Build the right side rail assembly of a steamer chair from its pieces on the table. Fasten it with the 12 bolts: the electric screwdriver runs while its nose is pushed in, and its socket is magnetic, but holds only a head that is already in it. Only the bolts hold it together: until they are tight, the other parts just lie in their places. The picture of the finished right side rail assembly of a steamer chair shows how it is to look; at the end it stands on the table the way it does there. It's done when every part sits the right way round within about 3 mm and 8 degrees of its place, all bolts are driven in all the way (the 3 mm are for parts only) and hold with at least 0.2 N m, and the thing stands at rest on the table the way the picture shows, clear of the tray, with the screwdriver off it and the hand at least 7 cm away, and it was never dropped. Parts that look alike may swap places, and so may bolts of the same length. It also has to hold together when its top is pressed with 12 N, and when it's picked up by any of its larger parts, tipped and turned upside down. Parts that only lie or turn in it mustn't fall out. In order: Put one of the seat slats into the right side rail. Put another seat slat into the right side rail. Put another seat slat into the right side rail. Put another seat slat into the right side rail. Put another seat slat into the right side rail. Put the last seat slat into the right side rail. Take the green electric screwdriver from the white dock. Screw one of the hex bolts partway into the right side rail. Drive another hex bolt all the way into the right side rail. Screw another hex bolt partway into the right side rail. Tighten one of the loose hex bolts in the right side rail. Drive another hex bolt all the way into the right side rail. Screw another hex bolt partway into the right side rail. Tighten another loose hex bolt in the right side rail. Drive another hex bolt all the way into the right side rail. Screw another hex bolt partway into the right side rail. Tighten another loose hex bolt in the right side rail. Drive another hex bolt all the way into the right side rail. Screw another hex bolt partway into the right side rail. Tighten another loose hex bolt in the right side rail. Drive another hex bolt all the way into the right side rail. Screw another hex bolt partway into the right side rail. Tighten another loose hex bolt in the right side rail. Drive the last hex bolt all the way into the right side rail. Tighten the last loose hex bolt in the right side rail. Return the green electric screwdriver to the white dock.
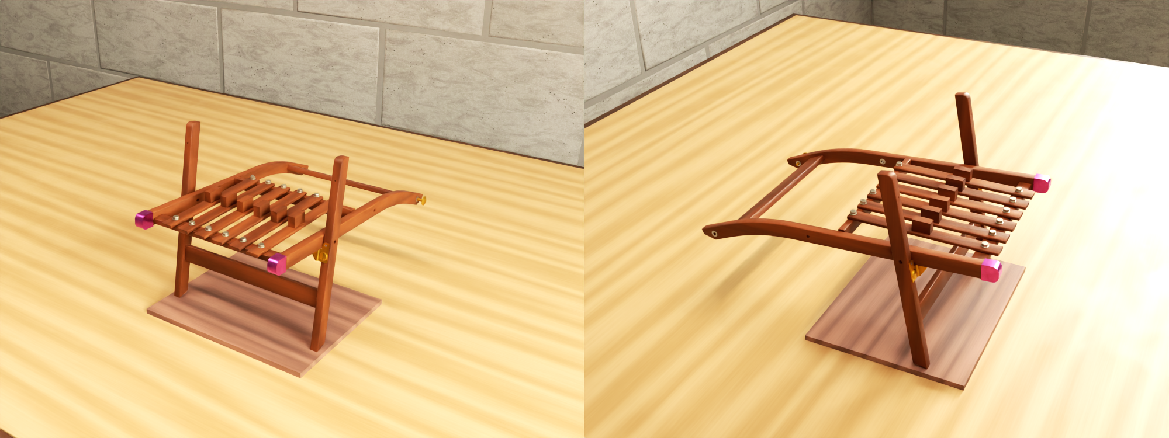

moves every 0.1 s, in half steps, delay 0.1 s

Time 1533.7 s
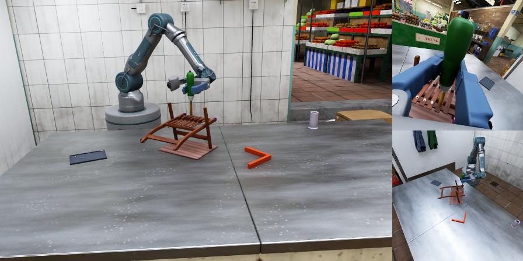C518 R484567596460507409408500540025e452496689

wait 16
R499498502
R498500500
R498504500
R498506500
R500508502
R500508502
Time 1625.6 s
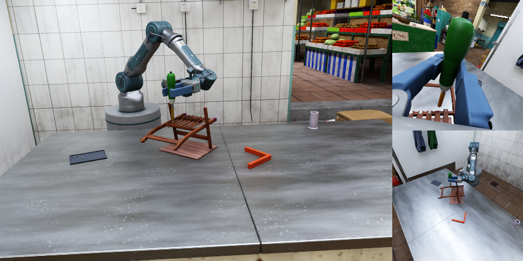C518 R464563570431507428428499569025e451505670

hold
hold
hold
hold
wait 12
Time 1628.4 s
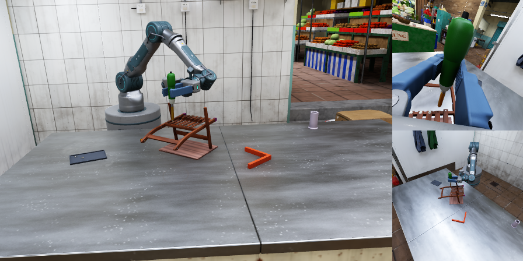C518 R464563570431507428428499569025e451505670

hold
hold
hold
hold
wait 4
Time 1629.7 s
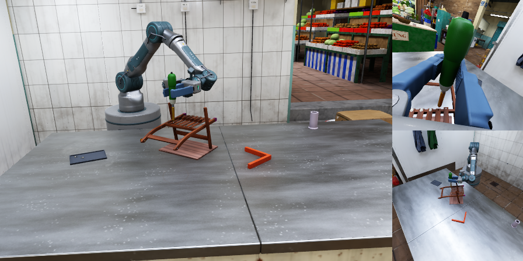C518 R465564571431507428428499569025e452506671

R499502504
hold
R499496502
hold
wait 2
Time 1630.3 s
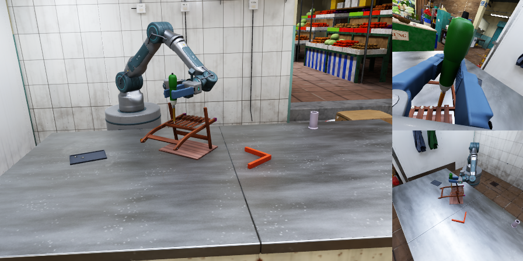C518 R465565572431507428428499569025e452506671

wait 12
R497500503
R497502503
R498502500
hold
R499498502
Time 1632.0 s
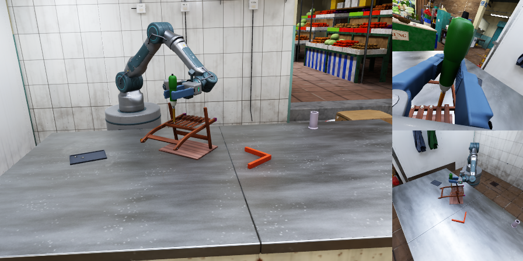C518 R465566572431507428428499570025e453506670

R497498503
R497498503
R497500503
R499502502
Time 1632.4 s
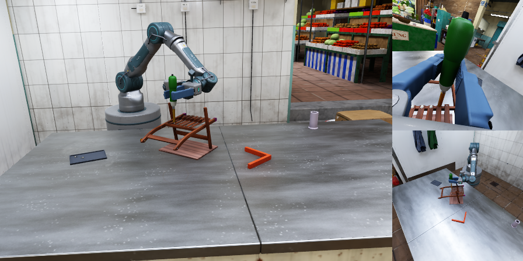C518 R465566572431507428428499569025e453506670

hold
R499500502
R497500503
R497502503
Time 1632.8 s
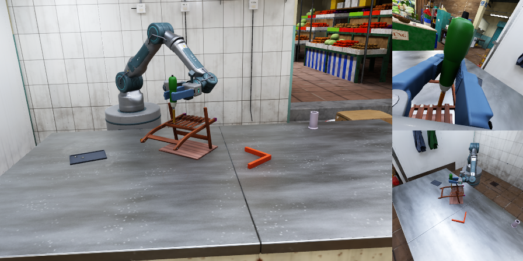C518 R465567572431506428428499569025e453507670

R499496502
hold
hold
hold
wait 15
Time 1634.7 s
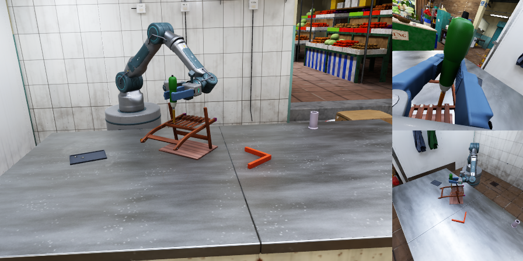C518 R465567572431506428428499569025e453507670

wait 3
R499496502500500498500
hold
R497498503
hold
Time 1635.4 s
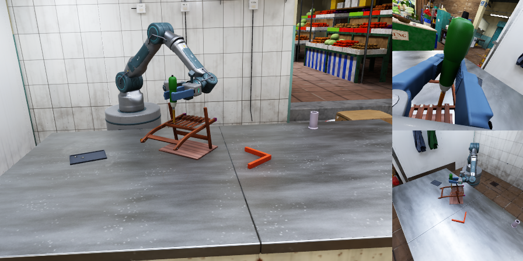C518 R465567572431507428428499570025e453507670

R495498503
hold
hold
hold
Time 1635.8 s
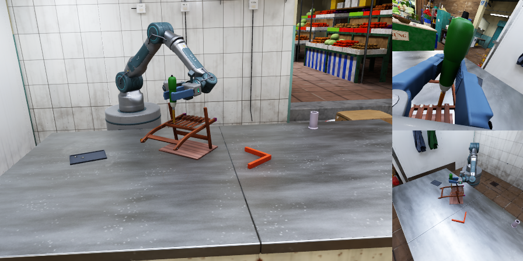C518 R465567572431507428428500570025e453507670

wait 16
R499498502
R499500502
R499502502
hold
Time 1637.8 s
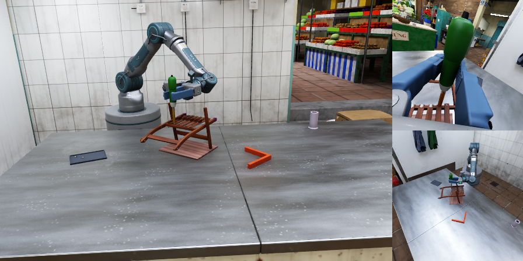C518 R465567572431507428428500570025e453507670

R499504502
R499504502
R499504502
R499504502
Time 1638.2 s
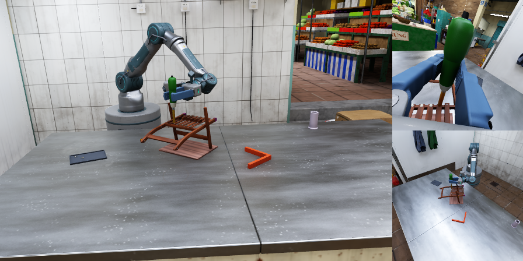C518 R465568572431507428428500570025e453507670

hold
hold
hold
R499504502
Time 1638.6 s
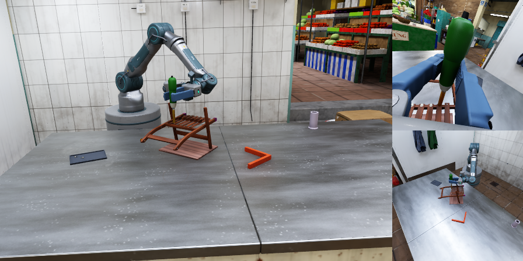C518 R465568572431506428428500570025e453507670

hold
hold
hold
hold
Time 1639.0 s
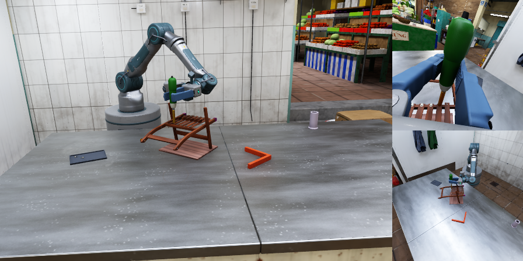C518 R465568572431506428428500570025e453507670

hold
hold
hold
hold
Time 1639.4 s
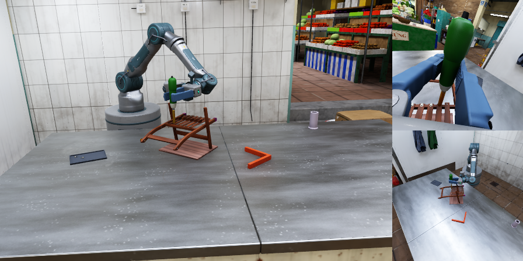C518 R465568572431506428428500570025e453507670

R499504502
hold
hold
hold
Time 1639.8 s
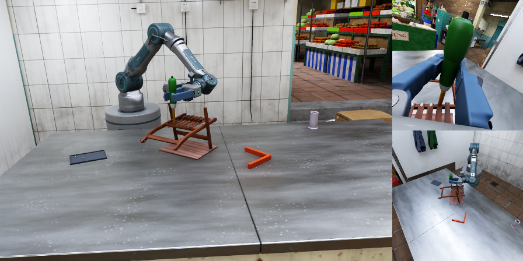C518 R465569572431506428428500570025e453507670

hold
hold
hold
R499504502
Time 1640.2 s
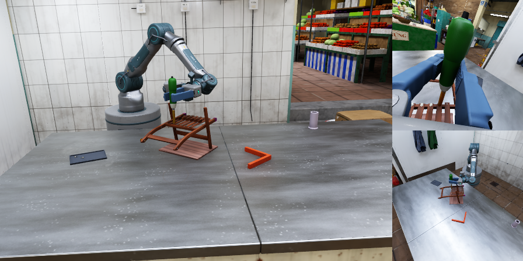C518 R465569572431506428428500570025e453508670

hold
hold
hold
hold
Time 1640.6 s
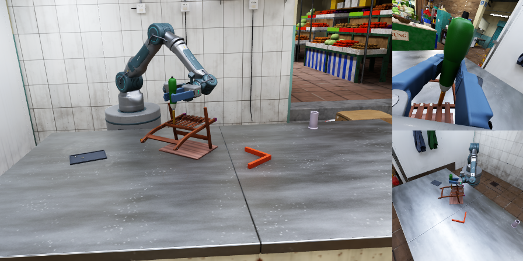C518 R465569572431506428428500570025e453508669

hold
hold
R497504503
hold
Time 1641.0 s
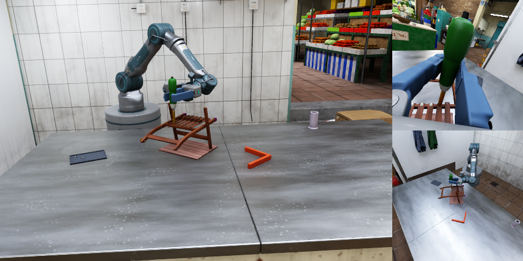C518 R465569572431506428428500570025e453508669

hold
hold
hold
hold
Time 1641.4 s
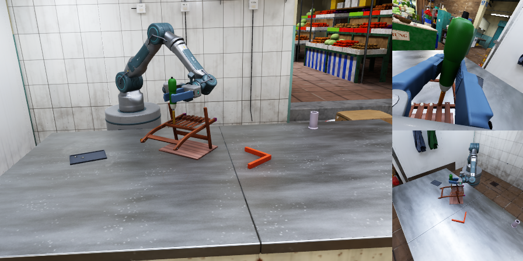C518 R465569572431507428427500569025e453507670

hold
hold
R499502502
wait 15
R499498502
R499496502
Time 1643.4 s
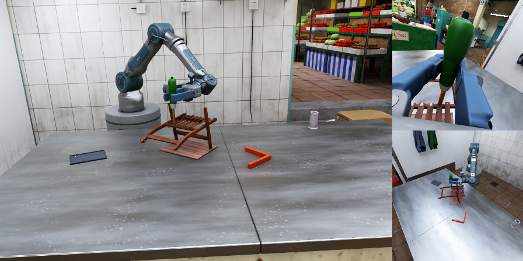C518 R465569572431507428428500570025e453508669

R499494502
R496494501503500497500
R490498494509500494500
R485502489514500489500
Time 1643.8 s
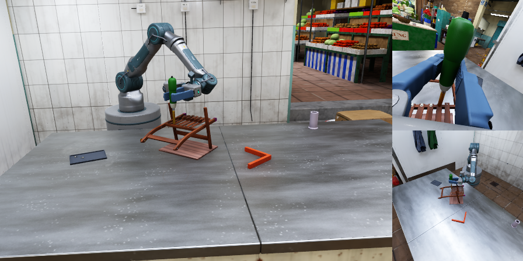C518 R465568572431508428428500570025e452506670

R480504486517500484500
R477506483518500481500
R477508481522500478500
R477510479522500478500
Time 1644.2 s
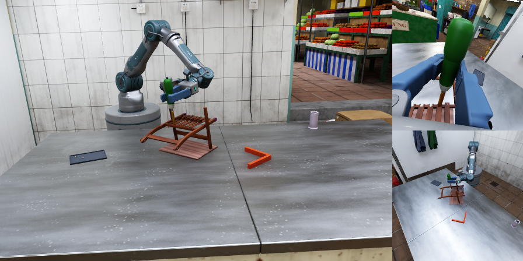C518 R461570568433525431428500570025e447502670

R477514479524498478500
R477514483521498477500
R480512484518500481500
R485508489513500487500
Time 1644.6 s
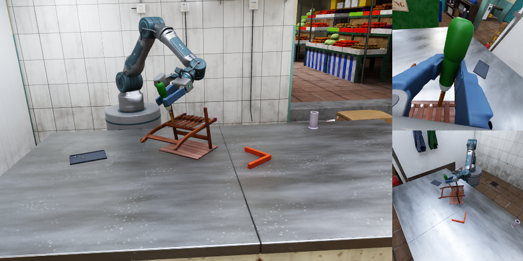C518 R457573564439547436428500569025e441499669

R490504494508500492500
R493498497
R496492499
R496486499
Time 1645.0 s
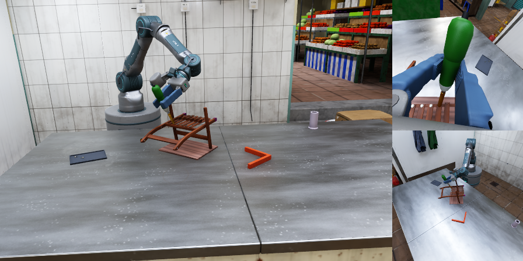C518 R455575562441553439428500569025e439499668

R493480497
R491478496
R488478493
R488482493
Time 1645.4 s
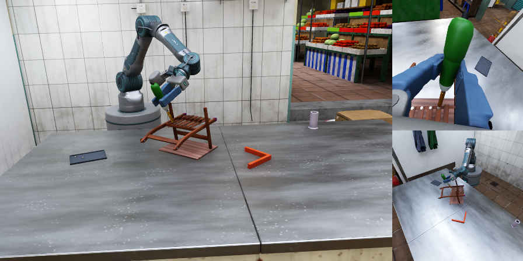C518 R454572561441553439428500569025e438498669

R491488496
hold
hold
hold
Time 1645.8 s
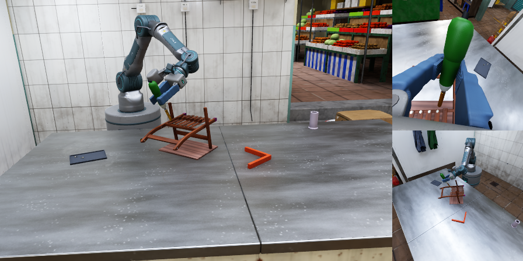C518 R453570560441553439428500569025e437498669

hold
R499496502
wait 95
R501492504498500500500
R506488507496502507500
R511480514491502512500
R519474518486504520500
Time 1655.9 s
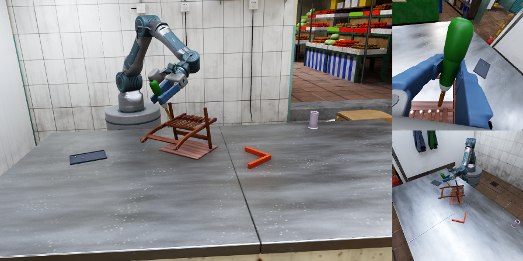C518 R455569561438548438428498570025e439498669

R522468524479504525500
R525468529475502526500
R525472529473498525500
R521476528474498520500
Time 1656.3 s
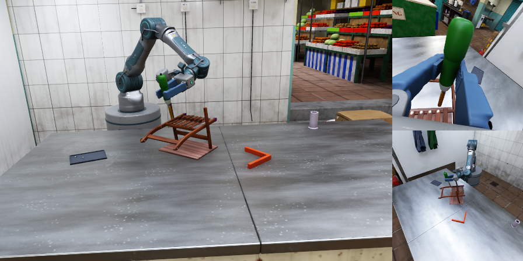C518 R460563566431527433429497571025e446501670

R518482525477498518500
R513488522481498515500
R510494516484496510500
R504504509491498506500
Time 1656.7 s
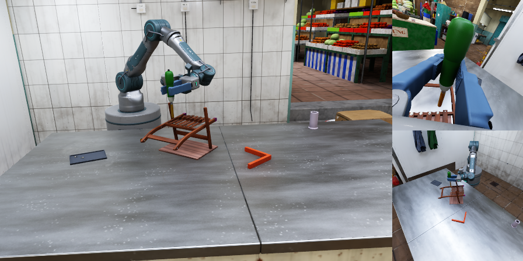C518 R463561570431509428428500570025e450504671

R501510506497500503500
R499506502
hold
hold
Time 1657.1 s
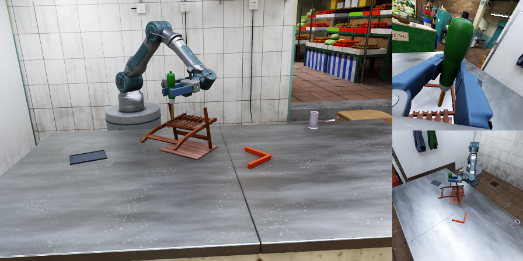C518 R464563570431507428428500570025e451505670

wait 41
R499498502
R501504506
R502508510
R502510510
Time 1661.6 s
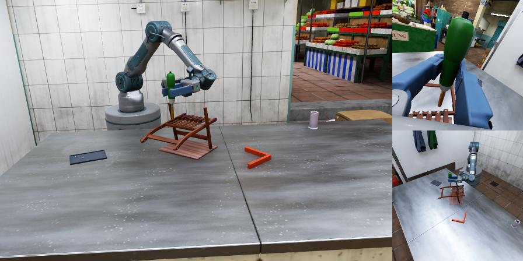C518 R464564571431507428428500570025e451505670

R502510508
R499508506
R499504506
R499500504
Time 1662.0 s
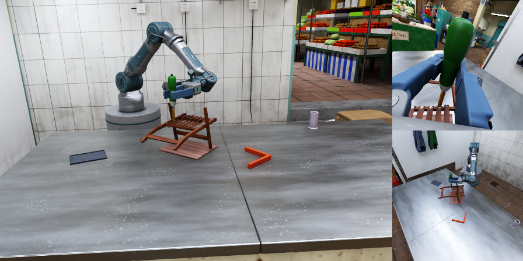C518 R465567572431507428428500569025e452506670

hold
hold
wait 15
R496498501
hold
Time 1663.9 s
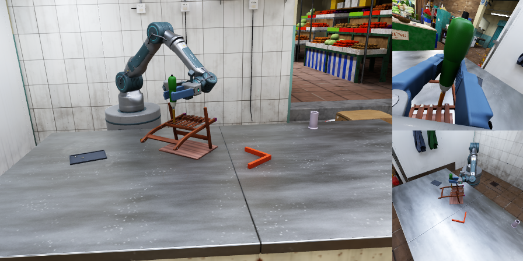C518 R465567572431507428428500570025e453506670

hold
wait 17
R499498502
R499500502
R499500502
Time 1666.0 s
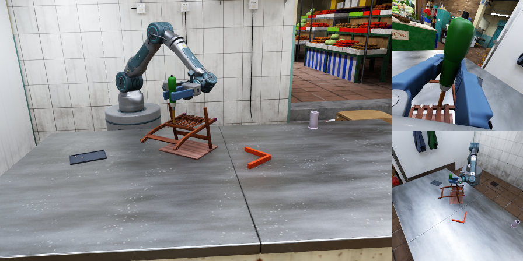C518 R465568572431507428428500570025e453507670

R497500503
R497500503
hold
R499498502
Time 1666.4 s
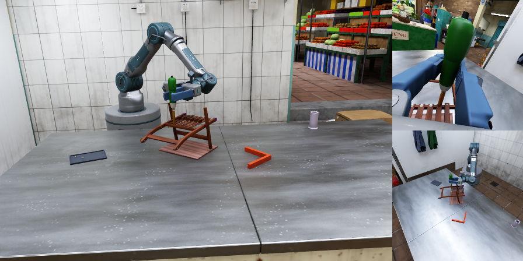C518 R465568572431507428428500570025e453507670

hold
R499500502
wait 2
R498502500
hold
R498502500
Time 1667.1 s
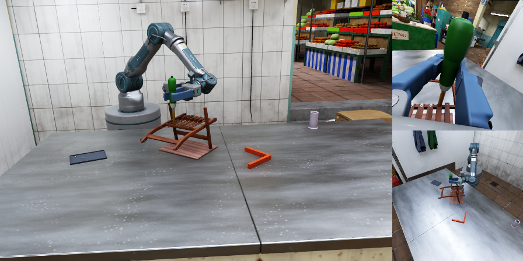C518 R465569572431507428428500570025e453507670

R499502502
hold
R499502502
hold
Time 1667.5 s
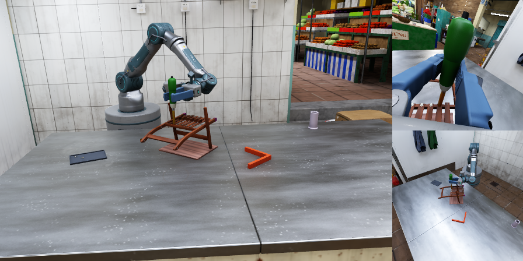C518 R465569572431507428428500570025e453507670

hold
hold
hold
hold
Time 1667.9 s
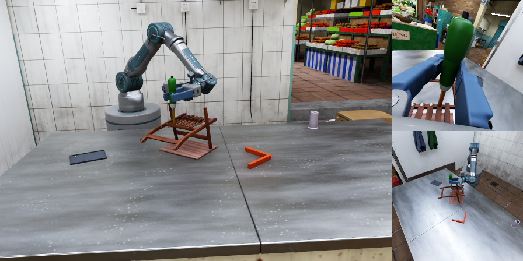C518 R465569572431507428428500569025e453507670

hold
R497502503
hold
R499504502
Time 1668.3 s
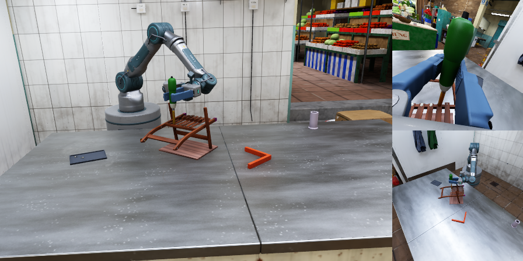C518 R465569572431507428428500569025e453507670

hold
hold
hold
hold
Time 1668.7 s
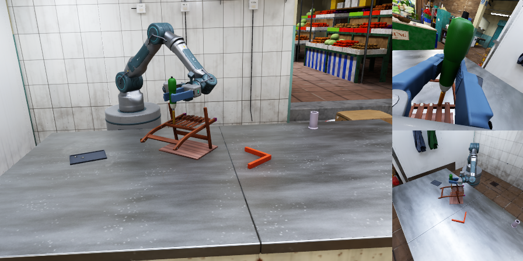C518 R465569572431507428428500570025e453507670

hold
R498504500
hold
hold
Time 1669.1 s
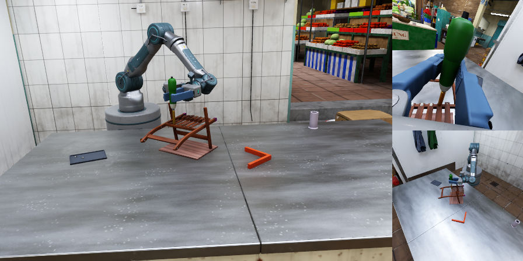C518 R465569572431507428428500570025e453507670

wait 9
R499500502
R499498502
R499494502
R496494501500500498500
R491498496505500495500
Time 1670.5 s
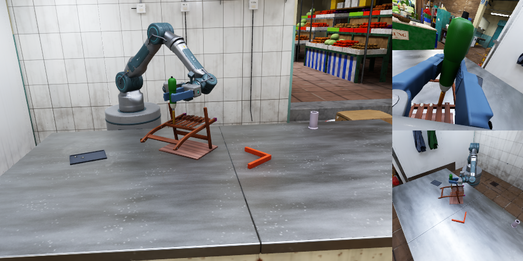C518 R465569572431507428428500570025e453507670

R488500491510500489500
R482502486515500484500
R479506482518500481500
R477508481520500479500
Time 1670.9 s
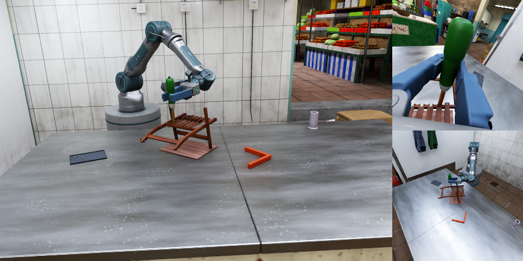C518 R462569569432519429428499569025e449503670

R475510479519500477500
R475512479521500477500
R477514481523500476500
R482514484520500481500
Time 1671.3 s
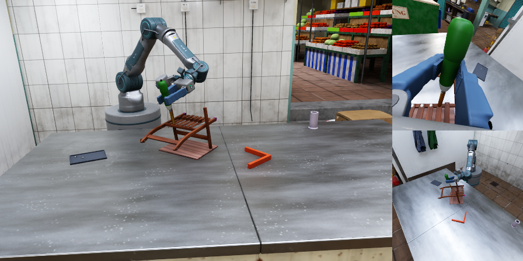C518 R458572566436537433428500569025e444500670

R484510485515500484500
R490506492509500488500
R493500497
R496494499
